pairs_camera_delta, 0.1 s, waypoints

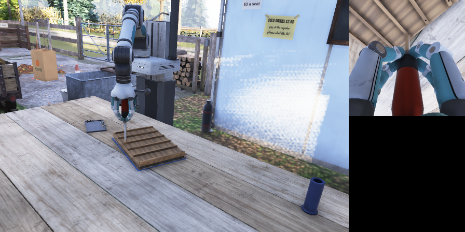R -209 2 1063, -4 93 36, -90 12 -41, 21, tips 0 -19 145, 18 -6 145, 11 15 145, -10 14 145, -16 -6 146. Base. Camera 1293, 5 -94 -34

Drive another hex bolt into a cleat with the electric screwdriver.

position x=+0 y=+4 z=+3 rotation rx=+0.4 ry=+0.0 rz=-0.1 grip=-15 thumb thumb_x=+3 thumb_y=+21 thumb_z=-14 index index_x=-29 index_y=+13 index_z=-21 middle middle_x=-14 middle_y=-27 middle_z=-21 ring ring_x=+19 ring_y=-23 ring_z=-22 little little_x=+22 little_y=+5 little_z=-14 | base forward=+0 left=+0 turn_left=+0.0
